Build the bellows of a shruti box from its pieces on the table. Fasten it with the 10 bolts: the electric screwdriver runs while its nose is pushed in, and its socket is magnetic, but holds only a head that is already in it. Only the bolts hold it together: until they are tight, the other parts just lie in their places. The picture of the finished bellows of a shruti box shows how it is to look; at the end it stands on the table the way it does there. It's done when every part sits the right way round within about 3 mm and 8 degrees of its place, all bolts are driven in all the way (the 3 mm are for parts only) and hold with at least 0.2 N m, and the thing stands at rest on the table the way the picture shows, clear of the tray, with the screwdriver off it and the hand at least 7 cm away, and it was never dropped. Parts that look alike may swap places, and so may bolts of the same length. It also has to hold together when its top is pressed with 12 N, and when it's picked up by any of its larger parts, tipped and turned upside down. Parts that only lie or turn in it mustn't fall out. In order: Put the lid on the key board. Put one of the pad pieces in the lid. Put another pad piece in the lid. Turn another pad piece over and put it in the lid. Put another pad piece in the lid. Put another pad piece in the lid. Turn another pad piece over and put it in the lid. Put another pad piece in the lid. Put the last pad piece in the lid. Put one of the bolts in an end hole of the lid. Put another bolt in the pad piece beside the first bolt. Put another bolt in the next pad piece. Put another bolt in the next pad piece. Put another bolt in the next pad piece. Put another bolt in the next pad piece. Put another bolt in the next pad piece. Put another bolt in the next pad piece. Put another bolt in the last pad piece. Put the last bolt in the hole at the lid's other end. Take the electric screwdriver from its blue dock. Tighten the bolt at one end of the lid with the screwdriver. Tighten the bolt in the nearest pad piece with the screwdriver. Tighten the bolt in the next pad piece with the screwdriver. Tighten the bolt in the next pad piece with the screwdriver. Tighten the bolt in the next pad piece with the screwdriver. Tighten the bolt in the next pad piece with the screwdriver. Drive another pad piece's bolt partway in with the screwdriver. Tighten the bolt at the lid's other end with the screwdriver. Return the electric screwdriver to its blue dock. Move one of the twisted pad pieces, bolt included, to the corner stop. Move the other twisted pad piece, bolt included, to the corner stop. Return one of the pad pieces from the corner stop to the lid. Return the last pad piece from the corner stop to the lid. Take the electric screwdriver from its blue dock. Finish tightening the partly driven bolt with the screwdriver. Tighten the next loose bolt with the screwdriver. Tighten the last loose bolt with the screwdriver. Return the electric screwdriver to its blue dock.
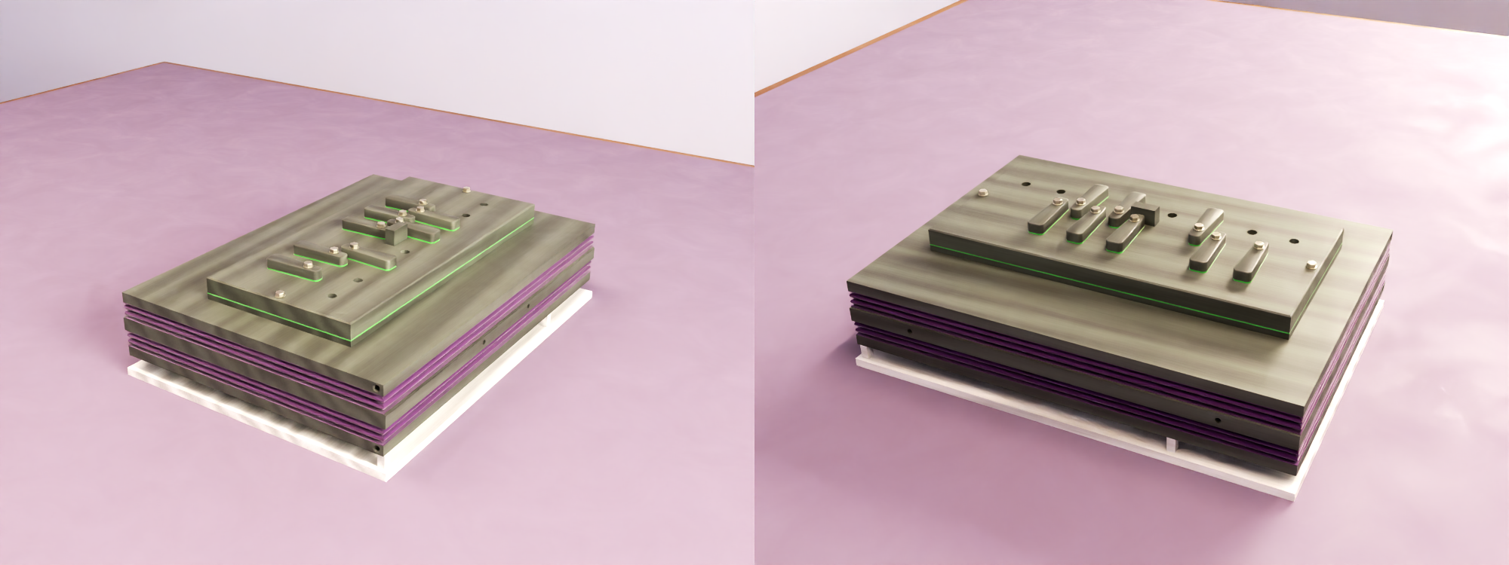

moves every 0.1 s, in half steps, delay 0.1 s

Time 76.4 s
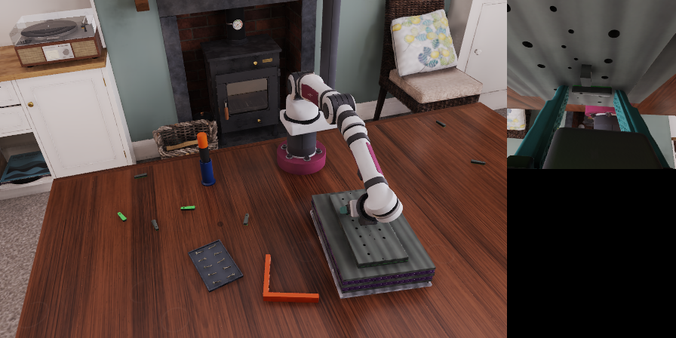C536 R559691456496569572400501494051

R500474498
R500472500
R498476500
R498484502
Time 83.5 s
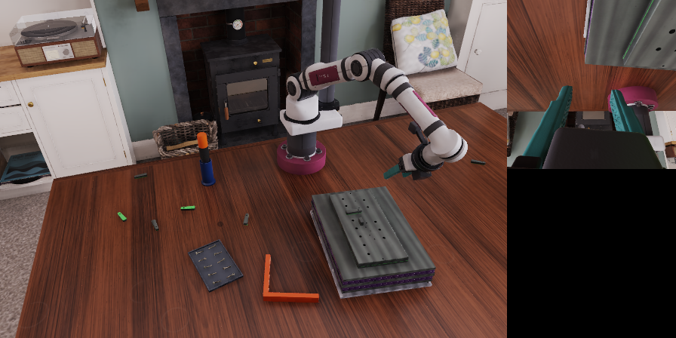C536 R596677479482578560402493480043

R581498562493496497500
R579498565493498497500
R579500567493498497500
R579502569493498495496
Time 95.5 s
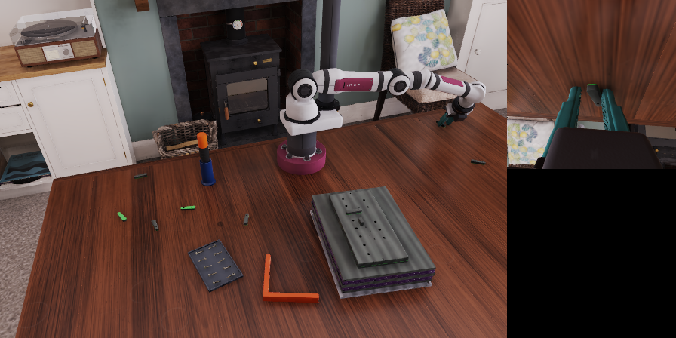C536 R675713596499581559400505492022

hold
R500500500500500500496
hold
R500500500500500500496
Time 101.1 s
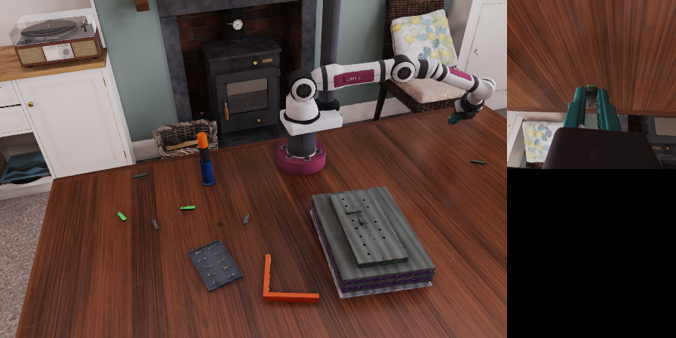C536 R678702575507581559400505506011

R504480396498518502500
R500480397498518502500
R496480397498518502500
R493478400498518500500
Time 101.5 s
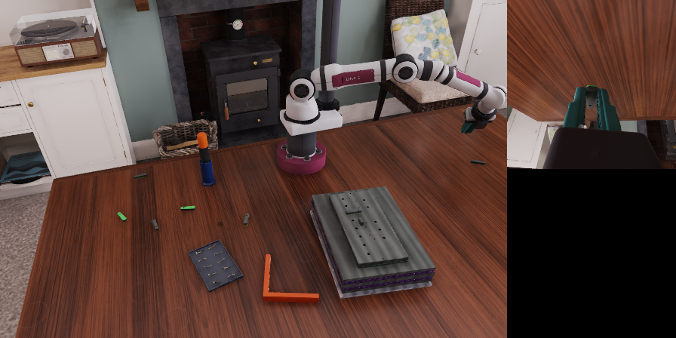C536 R679698555514581557402504518011

R489476401498518500500
R482478398500518500500
R476482395500518502500
R474482395498520502500
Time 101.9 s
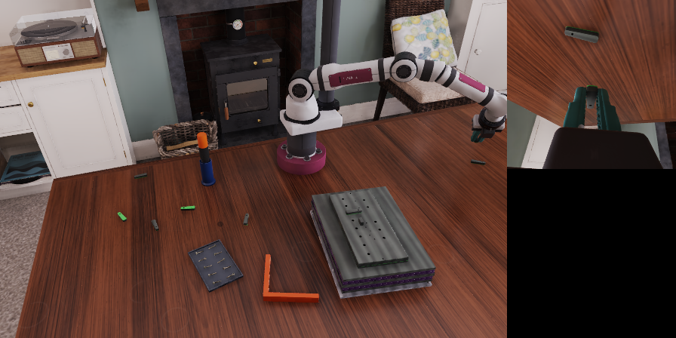C536 R676693532522581555405504531011

R470482397498520502500
R468482398500518500500
R464484398500518500500
R456484402498520502500
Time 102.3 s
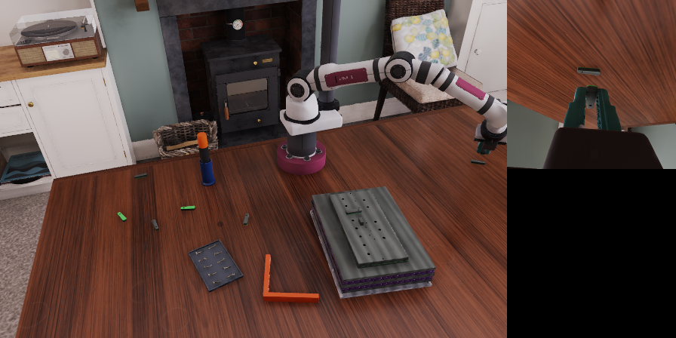C536 R669689510529581552411504545011

R451484406498520502500
R447486409500520502500
R444490412500518502500
R440490416500518502500
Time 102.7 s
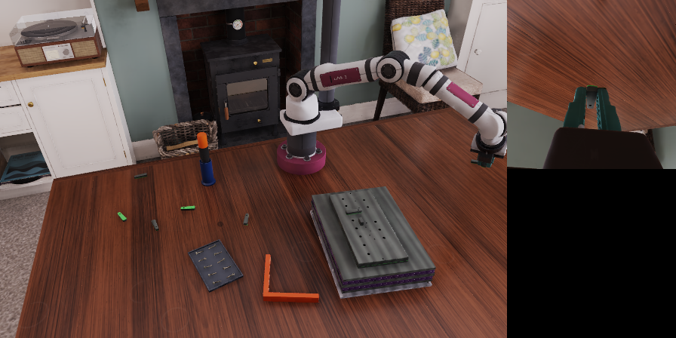C536 R658686489536581547419503558011

R439492418498520502500
R435494421498520502500
R431496424500520502500
R428494426500520500500
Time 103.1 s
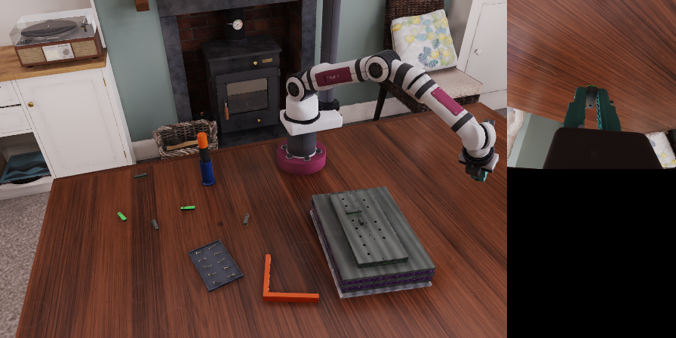C536 R644684471542581541428503570011

R424492431500522500500
R419492436500522502500
R414494441500520502500
R411498445500520502500
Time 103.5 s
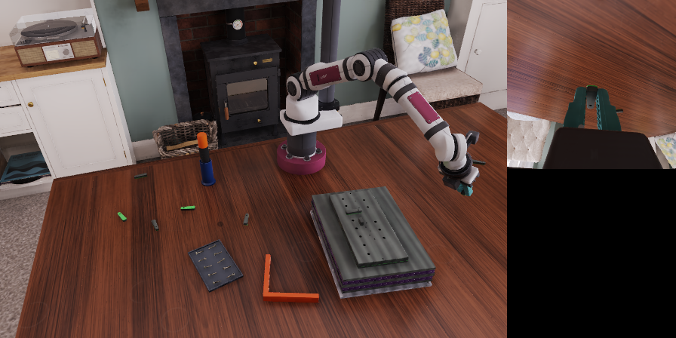C536 R627683456549580534441502580011

R409498447500520502500
R405498450500522502500
R404498452500522502500
R404500458500522502500
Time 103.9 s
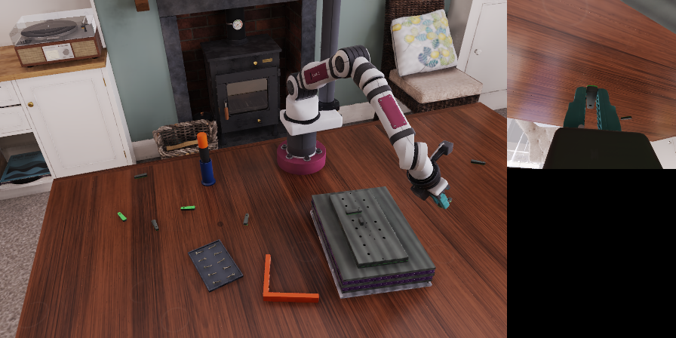C536 R607682445554580526455502589011

R403500462500522502500
R399500465500522502500
R398500469500522502500
R397504476500522502500
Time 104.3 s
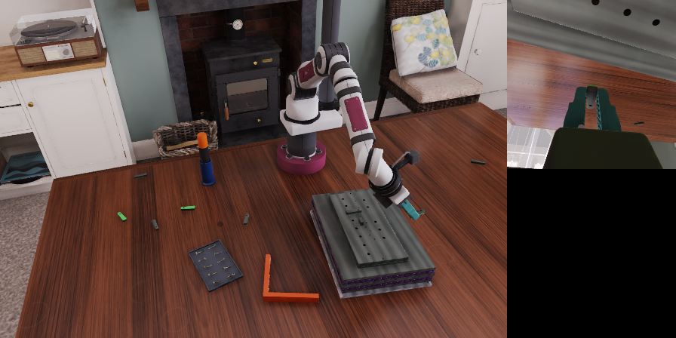C536 R585682436557580517470502595011

R400508481500522502500
R407510490500520502500
R420514496500516502500
R445518496500510502500
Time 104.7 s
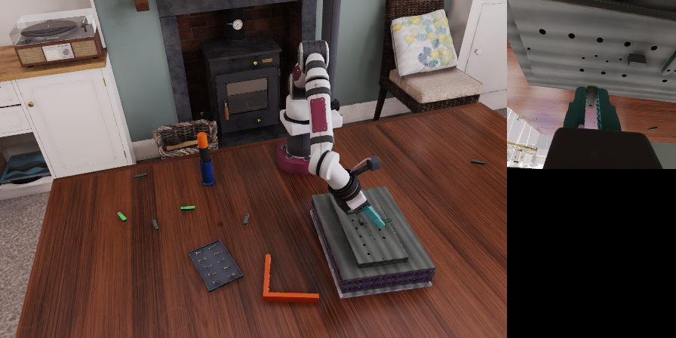C536 R564683433559580507486501599011

R469520495502506502500
R485518494
R495514497500502502500
hold
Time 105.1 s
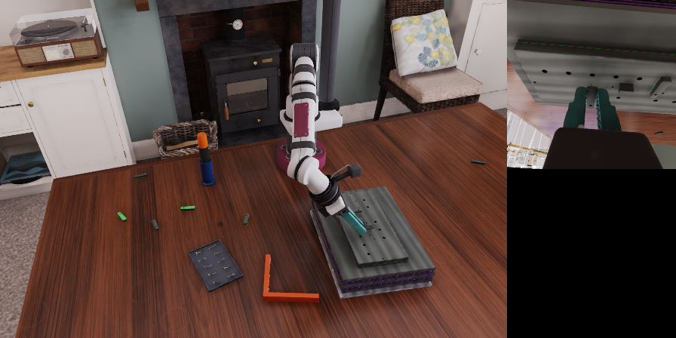C536 R558687432559580506490500599011

hold
hold
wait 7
R500502500
R500506500
